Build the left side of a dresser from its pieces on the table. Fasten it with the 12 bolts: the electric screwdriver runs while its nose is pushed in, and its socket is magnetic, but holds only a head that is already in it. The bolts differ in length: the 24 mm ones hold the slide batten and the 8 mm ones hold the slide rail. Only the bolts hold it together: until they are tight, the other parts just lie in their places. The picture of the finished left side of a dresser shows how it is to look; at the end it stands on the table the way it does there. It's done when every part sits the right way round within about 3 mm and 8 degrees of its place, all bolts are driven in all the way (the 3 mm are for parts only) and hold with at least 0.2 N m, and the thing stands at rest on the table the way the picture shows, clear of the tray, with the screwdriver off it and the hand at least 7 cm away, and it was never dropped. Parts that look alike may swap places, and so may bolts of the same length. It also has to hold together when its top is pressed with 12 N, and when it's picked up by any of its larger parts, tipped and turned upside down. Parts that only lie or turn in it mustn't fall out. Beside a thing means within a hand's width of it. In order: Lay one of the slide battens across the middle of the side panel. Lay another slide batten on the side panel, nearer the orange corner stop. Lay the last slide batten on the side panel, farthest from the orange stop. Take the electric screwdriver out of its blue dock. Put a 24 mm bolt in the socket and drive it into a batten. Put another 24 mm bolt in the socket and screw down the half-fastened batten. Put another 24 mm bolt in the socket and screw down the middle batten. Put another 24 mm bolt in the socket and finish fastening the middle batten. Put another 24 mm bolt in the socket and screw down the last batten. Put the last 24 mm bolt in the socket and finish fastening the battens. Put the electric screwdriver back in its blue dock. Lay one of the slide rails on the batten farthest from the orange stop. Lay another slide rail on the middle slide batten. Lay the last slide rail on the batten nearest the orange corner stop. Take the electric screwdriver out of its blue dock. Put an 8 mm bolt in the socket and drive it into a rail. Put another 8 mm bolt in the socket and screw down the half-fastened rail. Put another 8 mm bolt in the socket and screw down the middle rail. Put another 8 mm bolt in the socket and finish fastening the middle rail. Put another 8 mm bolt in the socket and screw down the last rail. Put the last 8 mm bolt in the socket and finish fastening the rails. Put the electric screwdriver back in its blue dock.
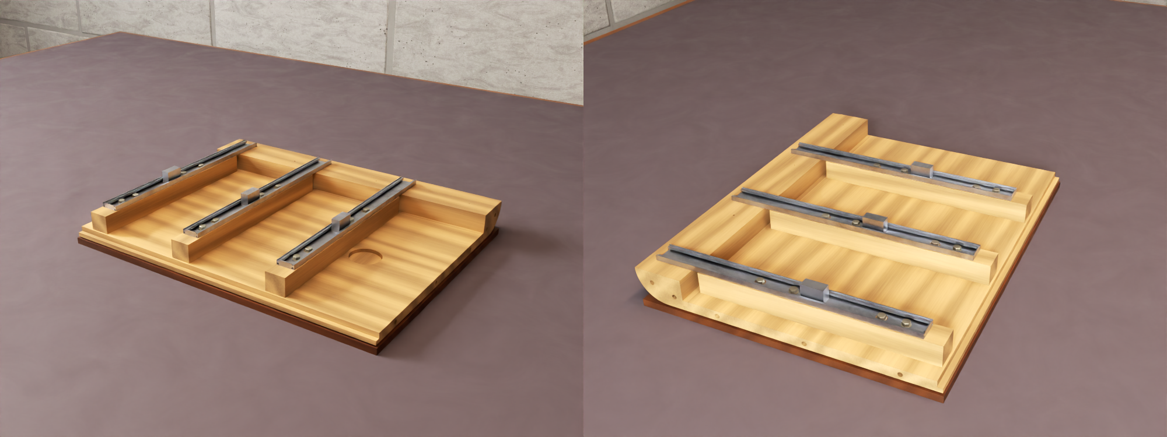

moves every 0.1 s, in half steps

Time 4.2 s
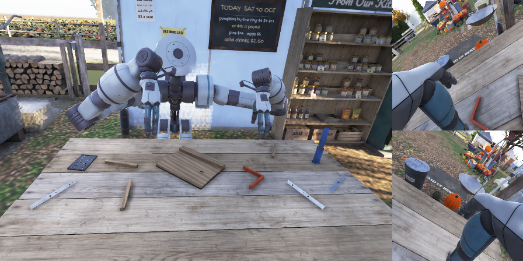C525 R468591460500600500508500400119t521487652i530630654m506630655e377607504 L588613512500600500492500600119t521514652i530370654m506370654e648619614

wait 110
B499500500
B492504500
B480510500
B465517500
B454522501
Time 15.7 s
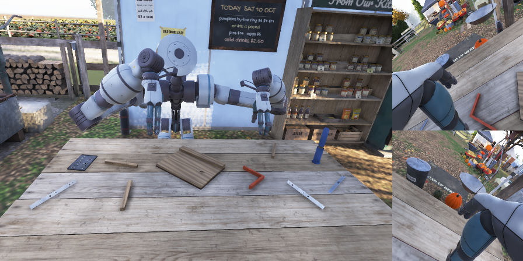C525 R471592466500600501508501400119t521487652i530630654m506630655e380607512 L591613519500600501492499600119t521513652i530370654m506370654e651618622

B447525501
B447525500
B452522500
B462518500
B476512500
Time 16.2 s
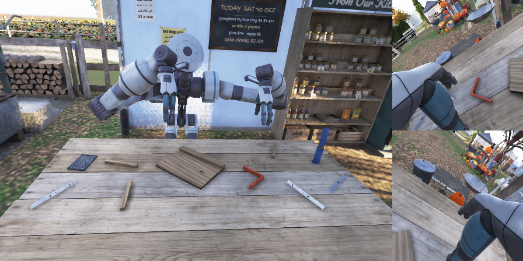C525 R481591492500600500508500400119t521487652i530630654m506630655e390607537 L601612545500600500492500600119t521514652i530370654m506370654e661619648

B490505500
hold
hold
hold
hold
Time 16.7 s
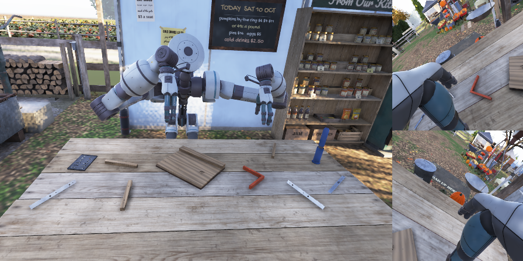C525 R482592495500600500508500400119t521487652i530630654m506630655e391607540 L602613548500600500492500600119t521514652i530370654m506370654e662619650

hold
hold
hold
hold
hold
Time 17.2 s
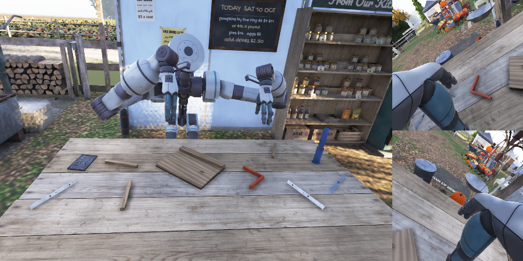C525 R482592496500600500508500400119t521487652i530630654m506630655e391607540 L602613549500600500492500600119t521514652i530370654m506370654e662619651

hold
hold
R500496500 L500496500
R500488500 L500488500e502474512
R499474502 L500476500e503452519
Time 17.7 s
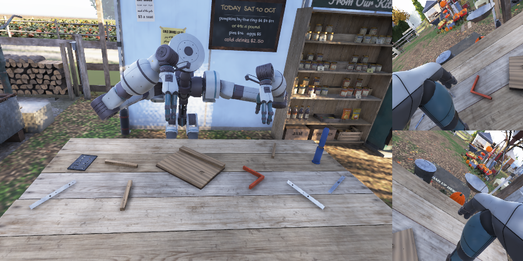C525 R482591496500600500508500400119t521487652i530630654m506630655e391606540 L602612549500600500492500600119t521514652i530370654m506370654e662617651

R499462504 L499464502e503440520
R499456504 L499456504e502438516
R500446500498500499500 L500446500e502436512
R501440498 L500440500e500438504
R500432500 L498432499498500499500e498440499
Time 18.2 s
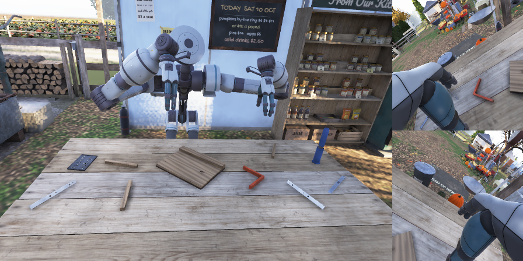C525 R482578496500600499508499400119t521487652i530630654m506630655e391593542 L602599549500600500492500600119t521514652i530370654m506370654e662600654

R500426500 L500426500e498440495
R499422502e514436508 L500422500e496440494
R502422501e513434510 L500422500e494436493
R500422500e512432513 L500422500e493434497
R500422500e509430516 L501422498499500502500e492434499
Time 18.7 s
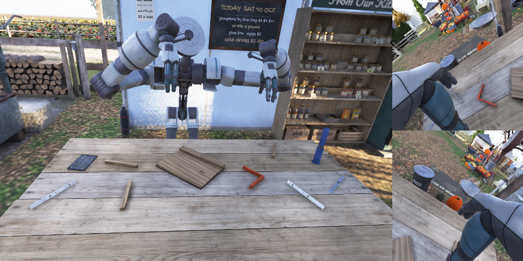C525 R482558496500600500509500400119t521487652i530630654m506630655e393576543 L602579549500600499492501600119t521514652i530370654m506370654e662584652

R499426502e510434519 L500426500e491438501
R500434500e511442522 L500434500e490442503
R500444500e513452522 L500444500e490448504
R501454498e514462525 L500454500e487456506
R501466498e516472526 L499464497e487466506
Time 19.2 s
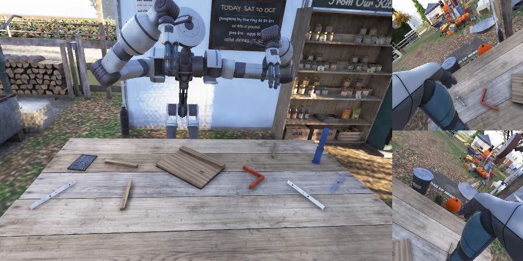C525 R482541497500600499508499400119t521487652i530630654m506630655e395561545 L602563549500600499492501600119t521514652i530370654m506370654e662570651

R501480498e515484527 L499476497e488476504
R501494496e512494524 L499490497503500499500e486488503
R500504496502500501500e511502522 L501502498e488500504
Re508504518 L501506498
Le492504503
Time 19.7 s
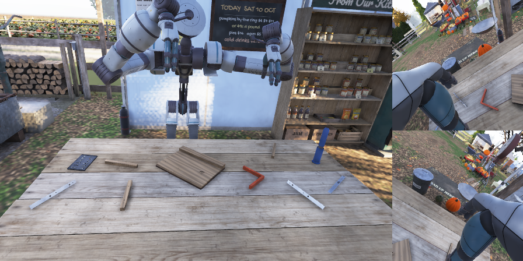C525 R482539496500600500509500400119t521487652i530630654m506630655e397560547 L602561548500600500492500600119t521514652i530370654m506370654e660565653

hold
hold
hold
hold
hold
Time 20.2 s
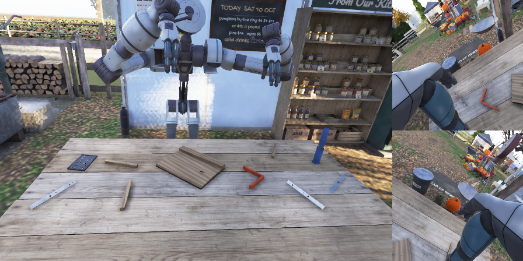C525 R482540496500600500509500400119t521487652i530630654m506630655e396559548 L602561549500600500492500600119t521514652i530370654m506370654e660567652

hold
hold
hold
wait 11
R500500500
hold
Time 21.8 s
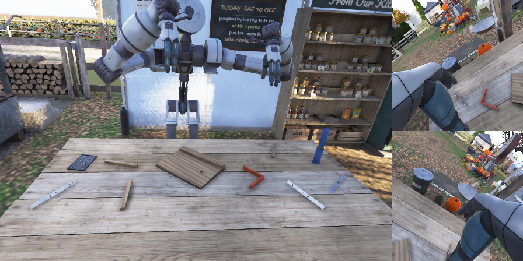C525 R482540496500600500509500400119t521487652i530630654m506630655e396559548 L602561549500600500492500600119t521514652i530370654m506370654e660567652

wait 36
Rt500501500i500499500m500499500
R492512499500502500500t500504501i500496501m500495500e487504506
R482526497498504499500t500507501i500493501m500492500e463500513
R469544496499506497500t500509501i500491501m500490500e436494526
R457556494500508496500t500511500i500490500m500489500e419490537
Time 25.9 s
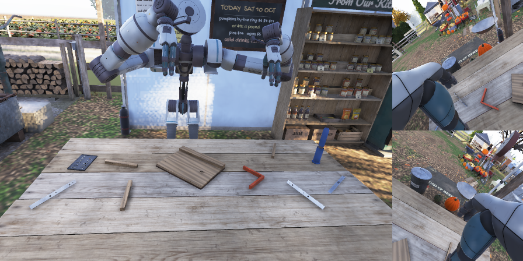C525 R479545495500600500506500400108t522493653i530622655m506623654e390559551 L602561549500600500492500600119t521514652i530370654m506370654e660568652

R443566492498510495500t500511500i500490500m500489500e402484551
R431584490498512495500t500511500i500490500m500489500e397496558
R428590491498512495500t500511500i500489500m500489500
R433592490500512494500t500511500i500489500m500489500e430542552
R436590487500512494500t500511500i500489500m500489500
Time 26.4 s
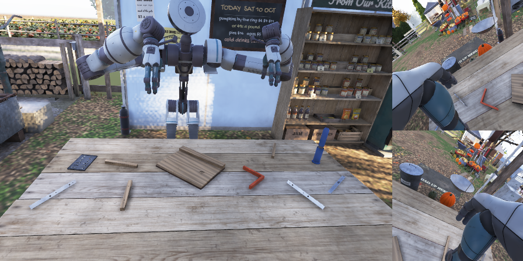C525 R463565493504600498496498400074t522510653i530605655m506605654e367561564 L602561549500600500492500600119t521514652i530370654m506370654e660567652

R434590487498512495500t500502500i500499500m500499500
R434596489497512497500t500507500i500497500m500498500
R434588493497512497500t500512499i500493499m500496499
R436588503499510497500t501515499i500491499m500494499
R436592515498508499500t501512498i500491499m500493499 L500500500
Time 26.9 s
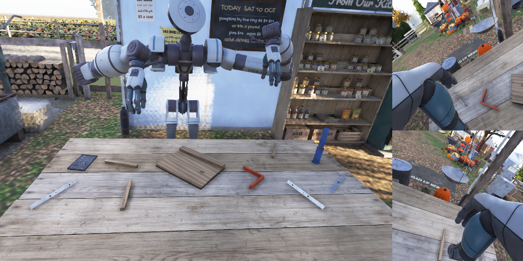C525 R447588490507600496486497401051t522525653i530595654m506598654e354573577 L602561549500600500492500600119t521514652i530370654m506370654e660567652

R436592526500508500500t500493501i500503501m500501501
R435590534500508500500i500505501
R436586537499508502500t499489501
R435584539499506502500m500501500
R437578539499506502500
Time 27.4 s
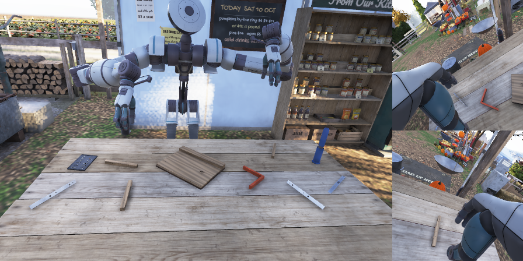C525 R430611498506600495479496402059t522518653i530598655m506598655e340579595 L602561549500600500492500600119t521514652i530370654m506370654e660567652

R438576542499506502500
R440574547
R443576552501502503500
R443572563
R443568572503500503500e461464577
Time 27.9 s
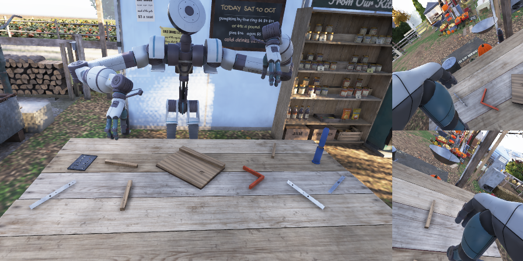C525 R414631511504600495476496403060t521518653i530598655m506598655e329577615 L602561549500600500492500600119t521514652i530370654m506370654e660567652

R448560576505498504500
R456558579505498504500
R458558578506496502500
R462554575506496502500
R463546567506496502500
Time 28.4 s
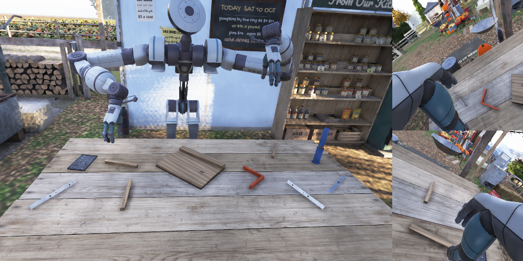C525 R402646531501600498479498402060t521518653i530598655m506598655e321567632 L602561549500600500492500600119t521514652i530370654m506370654e660567652

R468540558
R476530544504498501500
R484518530
R491510516
hold
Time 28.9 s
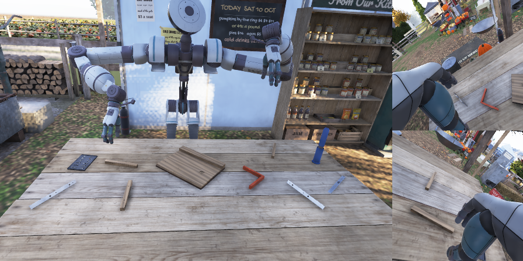C525 R396652541500600500481500402060t521518653i530598655m506598655e319560640 L602561549500600500492500600119t521514652i530370654m506370654e660567652

hold
hold
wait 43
R501502498
R507512492
R516524483
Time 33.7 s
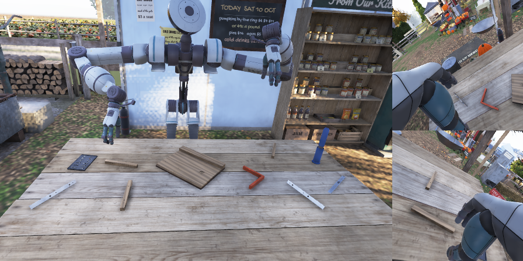C525 R397654540500600500481500402060t521518653i530598655m506598655e319561639 L602561549500600500492500600119t521514652i530370654m506370654e660567652

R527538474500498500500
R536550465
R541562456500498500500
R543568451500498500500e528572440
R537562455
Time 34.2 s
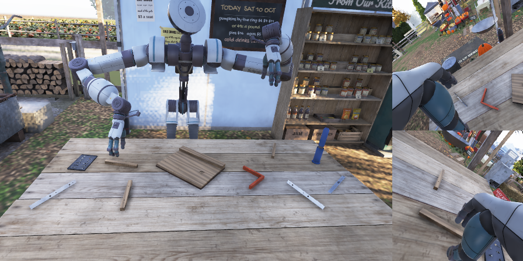C525 R407669530500600501482501402060t521518653i530598655m506598655e324577627 L602561549500600500492500600119t521514652i530370654m506370654e660567652

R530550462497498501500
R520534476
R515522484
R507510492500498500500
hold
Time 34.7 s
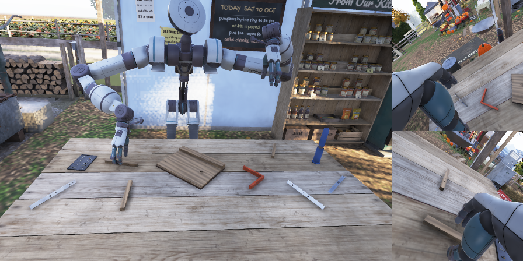C525 R411675525500600501484501401060t521518653i530598655m506598655e329586621 L602561549500600500492500600119t521514652i530370654m506370654e660567652

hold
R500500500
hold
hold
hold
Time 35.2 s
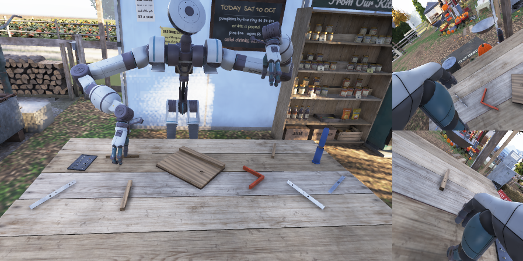C525 R411675525500600501484501401060t521518653i530598655m506598655e329586621 L602561549500600500492500600119t521514652i530370654m506370654e660567652

hold
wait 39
R499500502
R498500510500496500500
R497498523500490500500
R493498538500484500500
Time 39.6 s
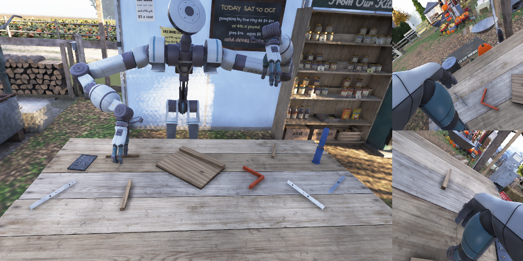C525 R411675527500600501487501401060t521518653i530598655m506598655e328584622 L602561549500600500492500600119t521514652i530370654m506370654e660567652

R488496551498480499500
R487498559498478499500
R486500561500476500500
R487502555503478499500
R488502547503482499500
